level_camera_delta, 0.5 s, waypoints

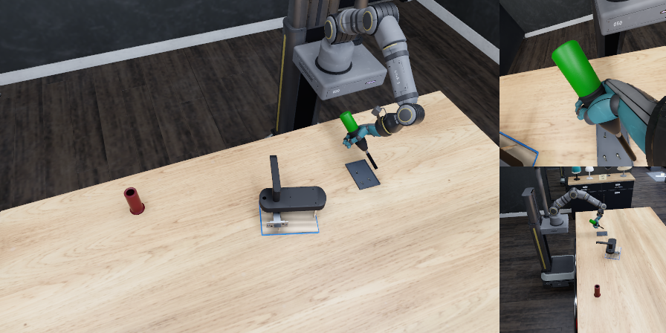R 324 912 813, -72 57 -39, -4 53 85, 0, tips 14 42 100, 19 49 103, 5 35 101. Base. Camera 1789, 0 79 62, 100 0 0

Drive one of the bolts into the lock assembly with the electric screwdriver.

R491539509495513483500t491510495i500495498m501503503
